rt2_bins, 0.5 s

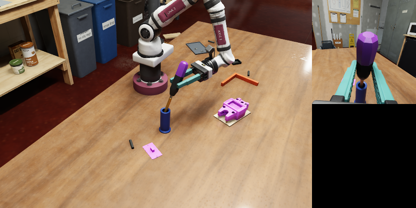R 241 -195 968, -42 -90 -12, -91 42 -2, 32. Camera 630 -968 1528, -42 68 -61, 85 53 0

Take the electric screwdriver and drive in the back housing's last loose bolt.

0 153 150 164 169 112 154 255
